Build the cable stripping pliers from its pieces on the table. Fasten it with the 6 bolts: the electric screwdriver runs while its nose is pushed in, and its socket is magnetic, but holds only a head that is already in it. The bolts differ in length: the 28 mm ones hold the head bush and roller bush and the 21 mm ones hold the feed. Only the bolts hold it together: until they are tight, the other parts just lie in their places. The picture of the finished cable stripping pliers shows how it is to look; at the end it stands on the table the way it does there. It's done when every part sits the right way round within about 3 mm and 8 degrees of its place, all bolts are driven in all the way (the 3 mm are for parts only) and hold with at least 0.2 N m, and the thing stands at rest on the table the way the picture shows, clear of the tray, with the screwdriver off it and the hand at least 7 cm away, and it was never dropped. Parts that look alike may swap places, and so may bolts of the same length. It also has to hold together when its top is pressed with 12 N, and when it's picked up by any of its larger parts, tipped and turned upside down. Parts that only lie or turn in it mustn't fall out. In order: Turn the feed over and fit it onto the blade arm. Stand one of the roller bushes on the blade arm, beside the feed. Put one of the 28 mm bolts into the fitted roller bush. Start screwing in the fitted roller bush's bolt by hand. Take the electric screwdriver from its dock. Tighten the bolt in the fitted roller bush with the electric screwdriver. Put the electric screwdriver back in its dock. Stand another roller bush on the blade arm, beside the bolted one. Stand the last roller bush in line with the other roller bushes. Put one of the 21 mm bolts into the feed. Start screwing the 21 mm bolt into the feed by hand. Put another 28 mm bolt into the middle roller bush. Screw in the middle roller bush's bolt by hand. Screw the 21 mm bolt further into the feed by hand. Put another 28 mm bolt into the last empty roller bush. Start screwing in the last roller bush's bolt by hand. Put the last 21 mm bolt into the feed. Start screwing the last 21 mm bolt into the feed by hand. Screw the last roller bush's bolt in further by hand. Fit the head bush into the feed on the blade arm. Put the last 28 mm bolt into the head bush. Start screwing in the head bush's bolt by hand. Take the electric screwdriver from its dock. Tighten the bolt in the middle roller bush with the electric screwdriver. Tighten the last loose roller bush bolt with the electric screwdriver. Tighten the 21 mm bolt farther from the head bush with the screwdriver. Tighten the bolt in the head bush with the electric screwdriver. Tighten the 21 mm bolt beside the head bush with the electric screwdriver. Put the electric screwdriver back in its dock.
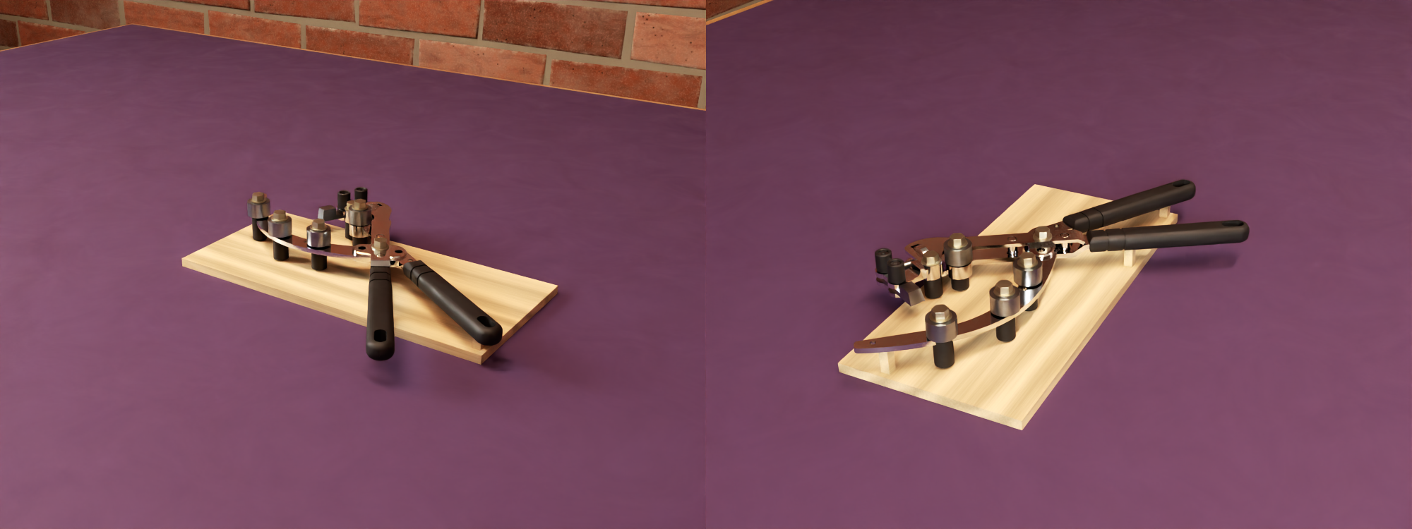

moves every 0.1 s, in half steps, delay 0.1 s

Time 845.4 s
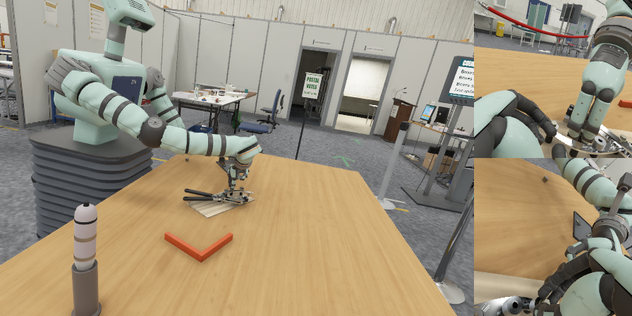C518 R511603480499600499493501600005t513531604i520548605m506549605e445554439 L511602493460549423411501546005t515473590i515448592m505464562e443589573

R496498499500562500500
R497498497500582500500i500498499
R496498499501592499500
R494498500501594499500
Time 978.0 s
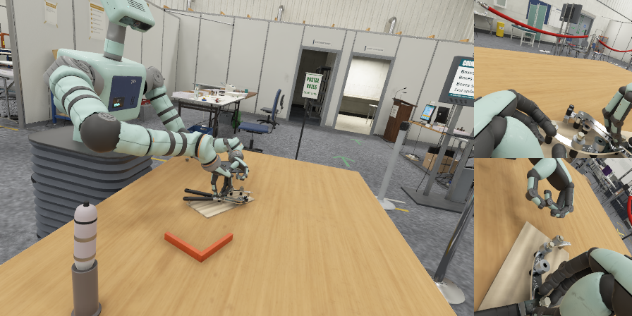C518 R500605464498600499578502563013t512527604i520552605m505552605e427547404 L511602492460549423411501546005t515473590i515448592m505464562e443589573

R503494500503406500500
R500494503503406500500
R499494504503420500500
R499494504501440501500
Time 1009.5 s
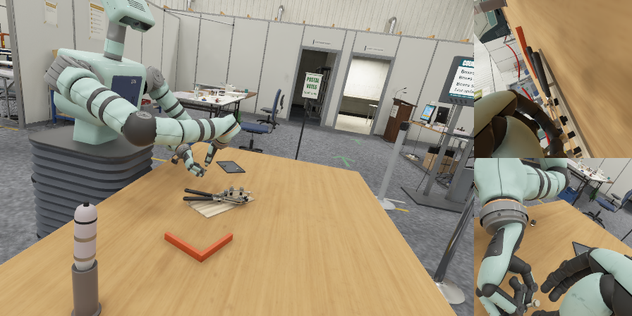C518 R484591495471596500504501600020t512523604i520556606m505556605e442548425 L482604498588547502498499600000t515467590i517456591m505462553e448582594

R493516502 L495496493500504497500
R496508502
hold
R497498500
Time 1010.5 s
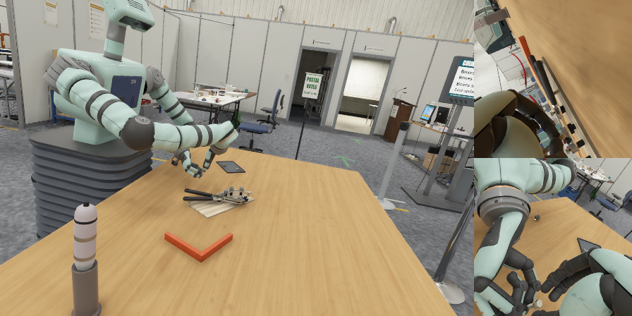C518 R483595496471596500504501600020t512523604i520556606m505556605e440551425 L481604496590543497504499600000t515467590i517456591m505462553e448581593

hold
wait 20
Li502511492
hold
hold
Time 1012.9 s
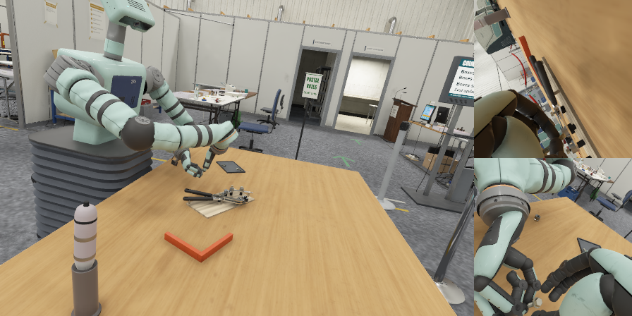C518 R483595496471596500504501600020t512523604i520556606m505556605e441551425 L481604496590543497504499600000t515467590i516456591m505462553e448581594

hold
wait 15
R496500499 Lt502491495
R493502499501500501500
R492508500504500501500
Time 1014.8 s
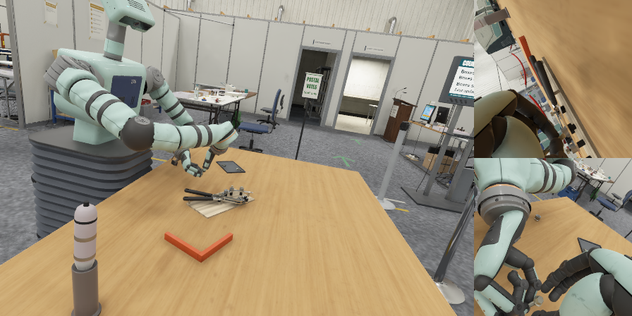C518 R483596496471596501504500600020t512523604i520556606m505556605e440552425 L481604496590543497504499600000t515467590i516456591m505462553e448581594

R492512500
R493512502
R493508502500502500500
hold
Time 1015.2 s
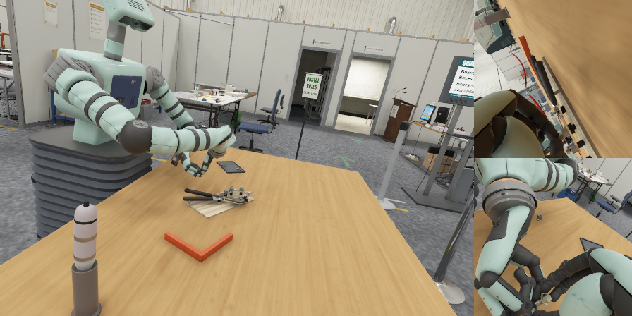C518 R482599496471596502505499600020t512523604i520556606m505556605e439554425 L481604496590543497504499600000t515467590i516456591m505462553e448581594

R497498500
Rt500502500i500497500m500497500
Rt500505500i500494500m500495500
Rm500495500
Rt500505500i500494500m500494500
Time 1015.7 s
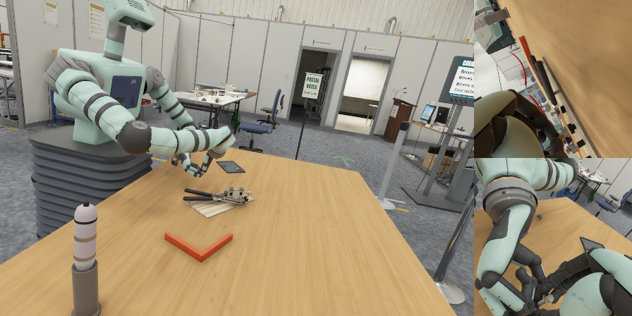C518 R482599496471596503505499600012t512527604i520551606m505552606e439554425 L481604496590543497504499600000t515467590i516456591m505462553e448581594

Rt500504500i500495500m500495500
Ri500498499m500498499
Rt501503499i500497499m500499499
hold
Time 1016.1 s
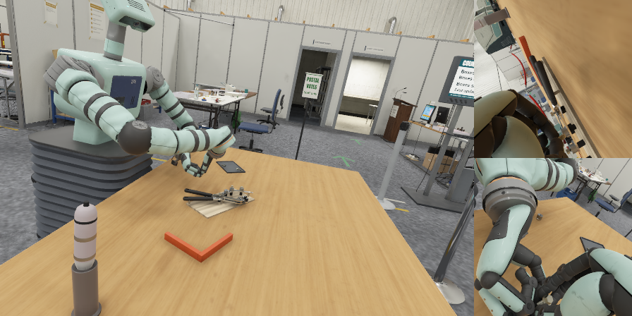C518 R481599496471596502505499600006t513530604i520549606m505549605e439554425 L481604496590543497504499600000t515467590i516456591m505462553e449581593

Rt500503499i500496499m500497499
hold
hold
Ri499497499
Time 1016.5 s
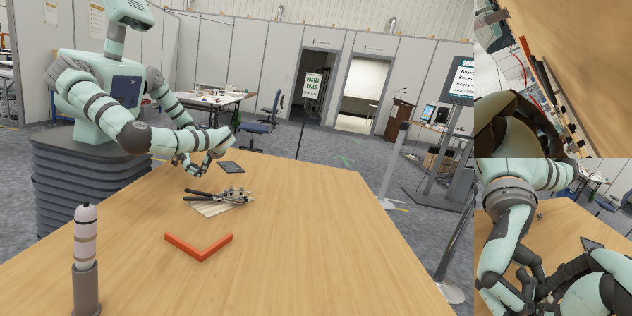C518 R481599496471596502505499600003t513532604i520547605m505548605e439554425 L481604496590543497504499600000t515467590i516456591m505462553e449581593

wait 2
Lt501493497i502508494
Lt500498499i500503498
Lt500501500i500499500
Lt500502500i500499500
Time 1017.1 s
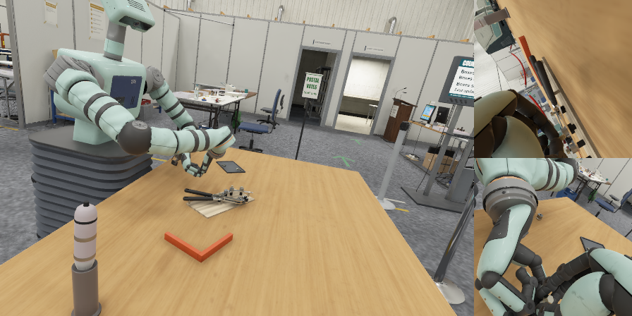C518 R481599496471596502505499600003t513532604i520547605m505547605e439554425 L481604496590543497504499600000t515467590i516455591m505462553e449581593

Lt501502500i500498500
Lt500502500
Lt500501500
Li500498500m500501503
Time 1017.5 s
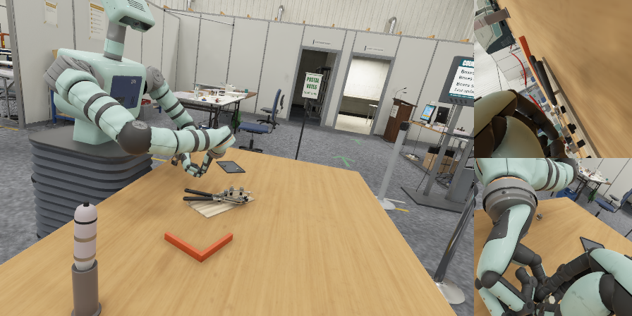C518 R482599496471596502505499600002t513532604i520546605m505546605e439554425 L481604496590543497504499600000t515469590i516453591m505462553e448581594

Lm500500505
Lm500500505
Lt499503500i499497500m500500505
Lt499506500i499495500m500501504
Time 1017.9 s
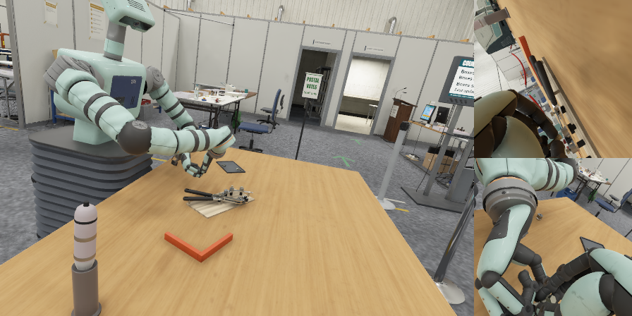C518 R482599496471596502505499600001t513532604i520545605m505546605e439554425 L481604496590543497504499600000t515470590i516451591m505463558e448581594

Li499495500m500501504
Lm500500502
Lm500500502
L496498502
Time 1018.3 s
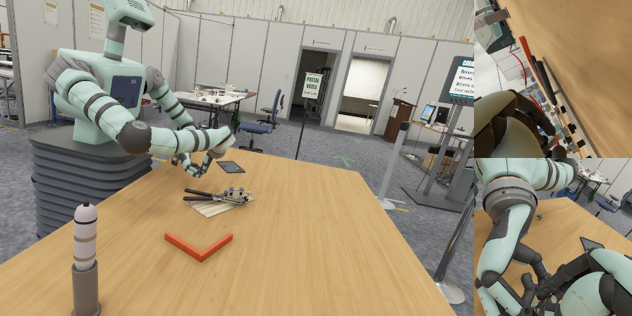C518 R482599496471596502505499600000t513533604i520545605m505546604e439554425 L481604496590543497504499600007t514475590i515446591m505464562e448581594

L490496502
L480490501
L469486501
L460484501e491510497
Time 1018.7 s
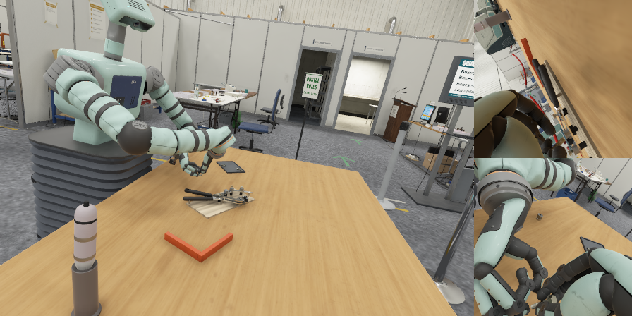C518 R482599496471596503505499600000t513533604i520545605m505546604e439554425 L477603496590543497504499600008t514475590i515446592m505464563e447583594

L458482502
L467488500
L482494499
hold
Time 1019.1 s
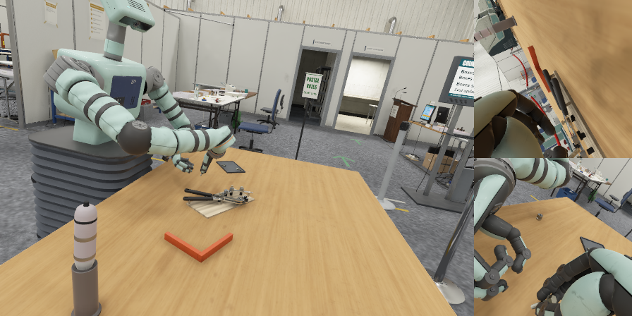C518 R481599496471596502505499600000t513533604i520545605m505546604e439554424 L470601496590543497504499600008t514475590i515446592m505464563e444585593

L497496500
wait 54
R499496499 L500498500499500501500t501496499i501504499m500500499
R503492497501506499500 L503496500500498506500t501492497i501508496m500500497
R507488493501516496500 L508494500501494514500t501488495i502512494
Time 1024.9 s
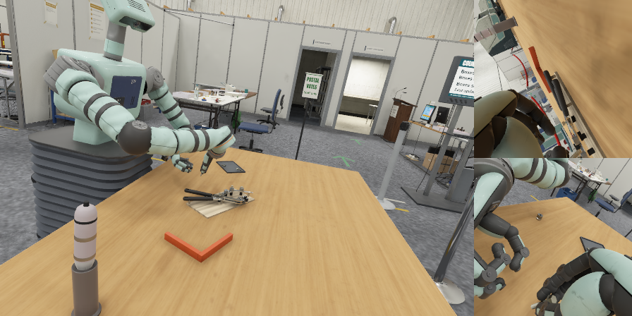C518 R482599496471596503506499600000t513533604i520545605m505546604e439554424 L470601496590544497503499600005t515474590i515448591m506464562e444585592

R510484490500524494500 L514494497499490521500t501490496m500500497
R512480484500530492500 L518494495500488527500t500505503i499495504m500500502
R514480483500534492500 L520494496498486531500i498492505m500500502
R514484483500534492500 L521494498498484534500e509498476
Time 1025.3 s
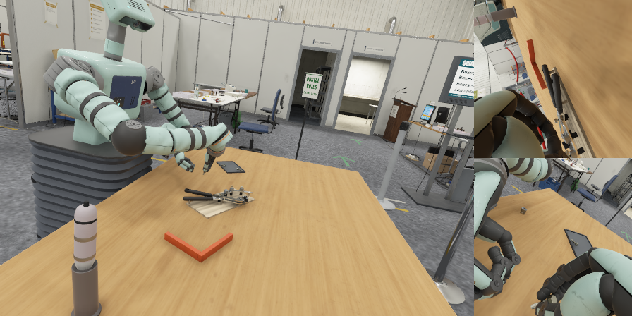C518 R485596493477597508525498597000t513533604i520545605m505546604e435553417 L474600496580560504496499600000t515468588i516453590m506464560e444586588

R515488484497534492500 L523494499498484534500m500500501
R515492484497536492500 L523492499494484533500
R514496485497536492500 L524494501494486533500
R514496485497534492500 L523494499494486533500
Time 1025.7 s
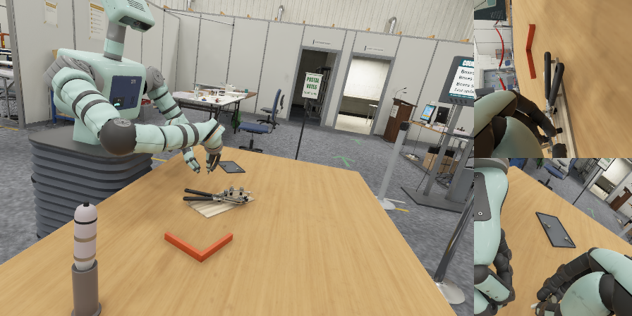C518 R488594489484598511547498588000t513533604i520545605m505546604e432551413 L478600495564576510485499599005t515473591i515448592m506464562e446586585

R514498485495534493500 L524494498493484531500
R514498485494536492500 L525494499493484531500
R515496484494536492500 L526494502491486530500
R515496487495534493500 L523494502490486532500
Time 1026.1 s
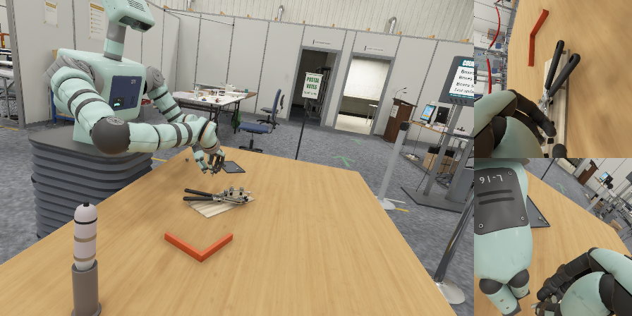C518 R493594485494599510572497569000t513533604i520545605m505546604e429550409 L484600495538592512473499596005t515473591i515448592m506464562e448585580

R517496488493534493500 L523494502490484532500
R515496487491536495500 L526496502488484530500
R515496487494536495500 L526496502487484529500
R515498487493534493500 L524496503486486530500
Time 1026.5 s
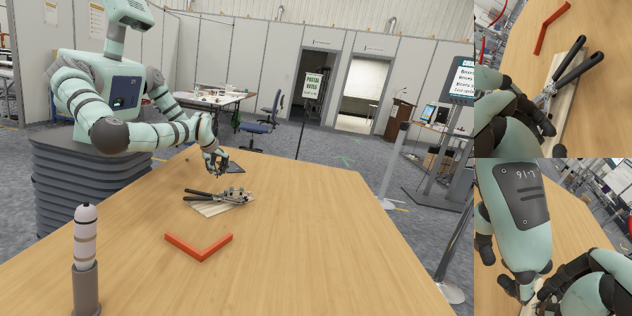C518 R497594481501600506588496548000t513533604i520545605m505546604e429551409 L489600495513599507462499592005t515473591i515448592m506464562e451583578

R515500487491534495500 L523496502484486529500
R515504487491536497500 L523496502484484529500
R515506487491536497500 L523496502484484529500
R517510488490534496500 L523496502483484528500
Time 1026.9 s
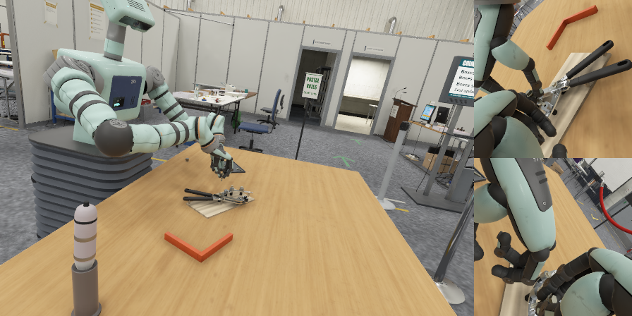C518 R500595477504600500597496523000t513533604i520545605m505546604e432553413 L494600495490599495451500587005t515473591i515448592m506464562e452582577

R515512490491532497500 L523498502481486526500
R512512490493530499500 L523500502481486526500
R510508493493522499500 L521498503481484526500
R504502496496512499500 L521498503480484525500
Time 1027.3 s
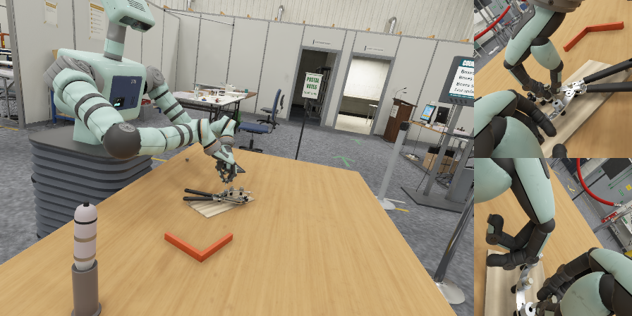C518 R504598475505600493600495499000t513533604i520545605m505546604e434556418 L498600495470593479442500581005t515473591i515448592m506464562e453581577

L521500503480486525500
L521500503480486525500
L521498503478484523500
L520500502477484522500
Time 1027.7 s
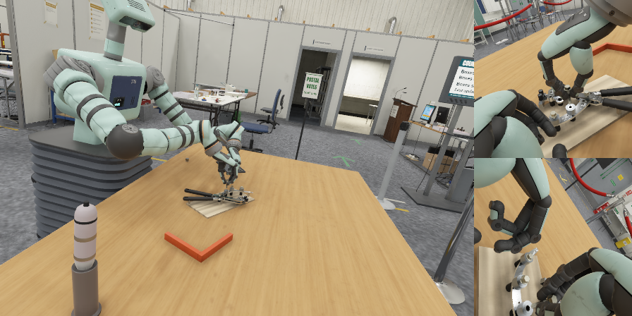C518 R504598474505599491600495496000t513533604i520545605m505546604e434556418 L503600495458583463434500575005t515473591i515448592m506464562e452582576

L520500502477484522500
L521498503475484521500
L521498503475484521500
L520500502475484521500
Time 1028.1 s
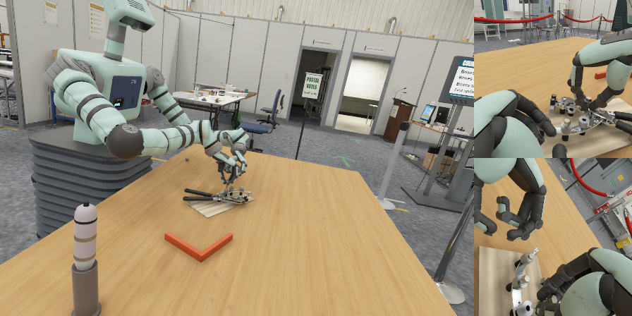C518 R504598474505599491600495496000t513533604i520545605m505546604e434556418 L509600495450563441424500565005t515473591i515448592m506464562e451583575

L518502501474484519500
L517506502472484518500
L517510502472484518500e495504487
L519510504474484517500
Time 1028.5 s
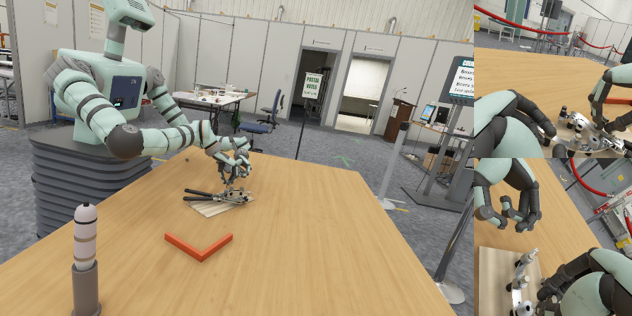C518 R504598474505599491600495496000t513533604i520545605m505546604e434556418 L513600495449541424417500556005t515473591i515448592m506464562e449585572

L517510502475486515500
L513510501476488514500
L508506500481490509500
L503502500490494505500
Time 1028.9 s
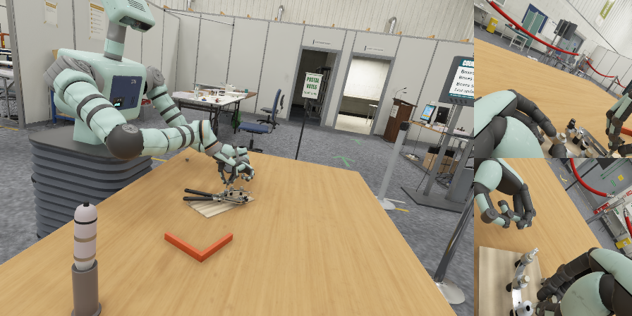C518 R504598474505599491600495496000t513533604i520545605m505546604e434556418 L517602495453522414412500548005t515473591i515448592m506464562e448585569

L500498500
hold
L497496500500500500500
L497496500
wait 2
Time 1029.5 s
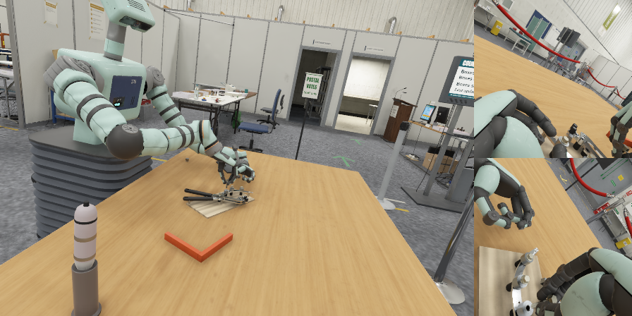C518 R504598474505599491600495496000t513533604i520545605m505546604e434556418 L518603494455517412411500546005t515473591i515448592m506464562e448585567

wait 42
R497498500
R497500500
R499502499
R500504500
R500502500
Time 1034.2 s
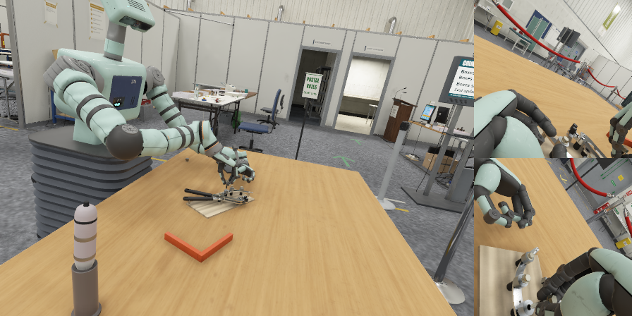C518 R504599474505599491600495496000t513533604i520545605m505546604e434556419 L518603494455517412411500546005t515473591i515448592m506464562e448585567

hold
hold
hold
R499498501
hold
hold
hold
R497496500
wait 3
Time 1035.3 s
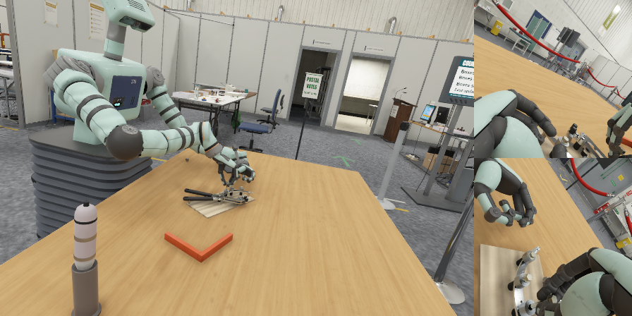C518 R505600474505599491600495496000t513533604i520545605m505546604e434557419 L518603494455517412411500546005t515473591i515448592m506464562e448585567

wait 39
R497498500
R496500499
hold
R497500500
Re504494501
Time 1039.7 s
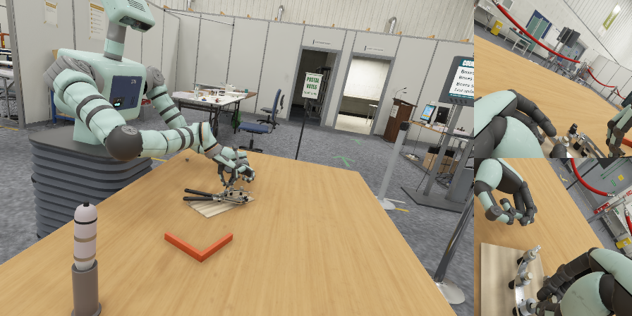C518 R504600474505599491600495496000t513533604i520545605m505546604e434557418 L518603494455517412411500546005t515473591i515448592m506464562e448585567

hold
R499498501
hold
R497498500
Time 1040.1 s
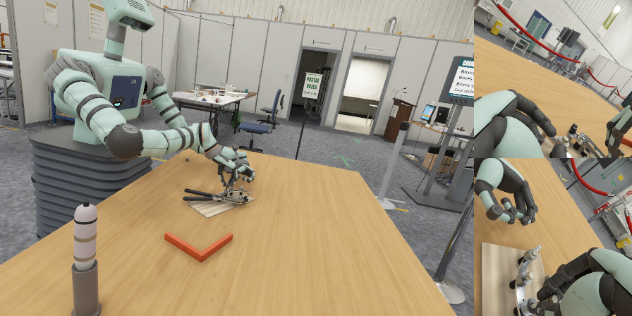C518 R504601474505599491600495496000t513533603i520545605m505546604e434556418 L518603494455517412411500546005t515473591i515448592m506464562e448585567

hold
R499498499
hold
hold
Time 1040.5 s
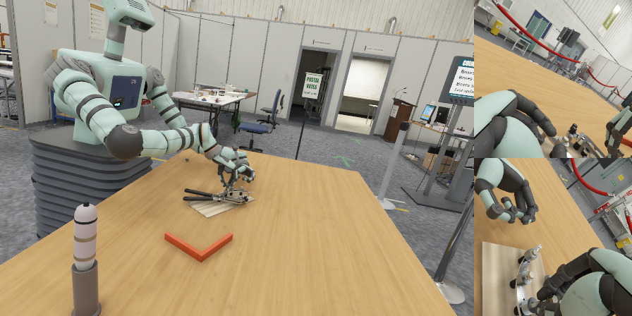C518 R504601474505599491600495496000t513533603i520545605m505546604e434556418 L518603494455517412411500546005t515473591i515448592m506464562e448585567

hold
hold
hold
hold
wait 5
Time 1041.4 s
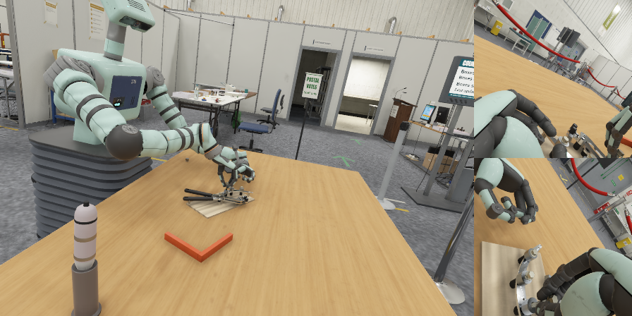C518 R504601474505599491600495496000t513533603i520545605m505546604e434556418 L518603494455517412411500546005t515473591i515448592m506464562e448585567

hold
hold
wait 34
R499498501497500500500
R497500503494500503500
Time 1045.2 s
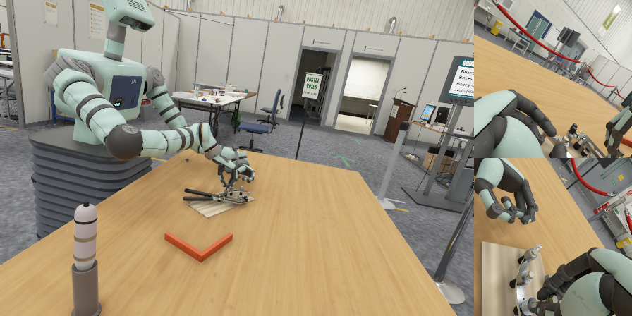C518 R505601474505599490600495496000t513533603i520545605m505546604e434556419 L518603494455517412411500546005t515473591i515448592m506464562e448585567

R497502503492500503500
R497506503490500502500
R499506501493502502500
R499502501
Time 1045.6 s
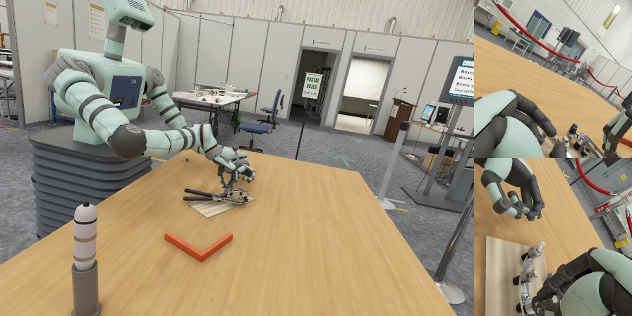C518 R504603474503599484600497496000t513533603i520545605m505546604e436556421 L518603495455517412411500546005t515473591i515448592m506464562e448585567

hold
R497498500
R497498500t500499500i500501500m500501500
Rt500496501i500505501m500504501
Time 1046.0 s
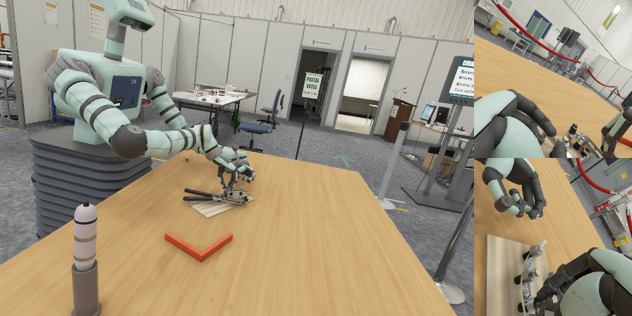C518 R504603474503599484600497496000t513533603i520545605m505546604e436557421 L518603494455517412411500546005t515473591i515448592m506464562e448585567

Rt500494501i500507501m500506501
Rt500494501i500507501m500506501
hold
hold
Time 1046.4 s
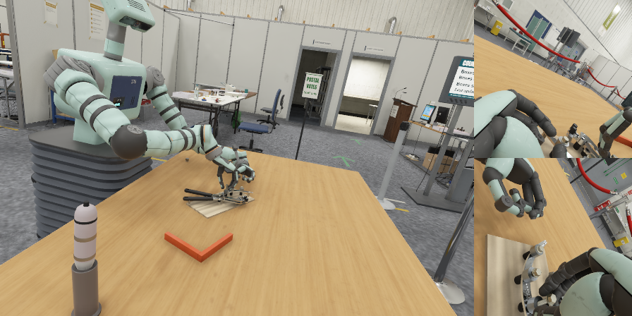C518 R504603474503599484600497496012t513527604i520552606m505552605e436557421 L518603495455517412411500546005t515473591i515448592m506464562e448585567

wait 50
Rt500498500i500501500m500501500
R497498500503500500500t500496500i500504500m500504500
R499498499507500501500t500496500
R500496497513500504500
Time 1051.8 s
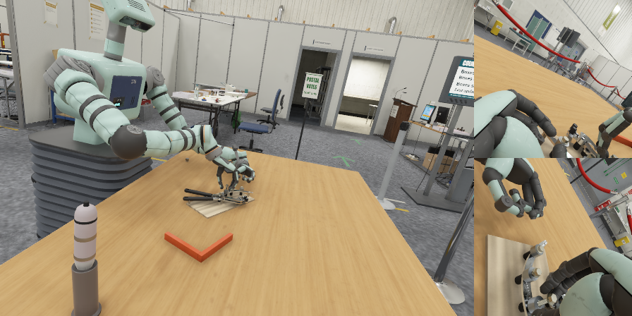C518 R504603474502599486600497496018t512524605i520555606m505555606e435557421 L518603495455517412411500546005t515473591i515448592m506464562e448585567

R500498497519500504500
R498500496519500504500
R498502496514498502500
R499506499507500501500
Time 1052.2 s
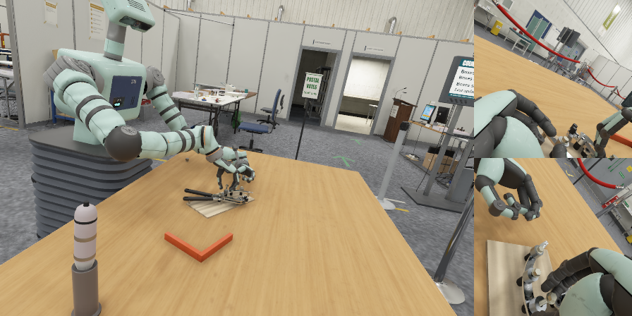C518 R505604474499600499600501496022t512522605i520557606m505557606e433557418 L518603494455517412411500546005t515473591i515448592m506464562e448585567

R499510499
R499506501500500500500
R499502501
hold
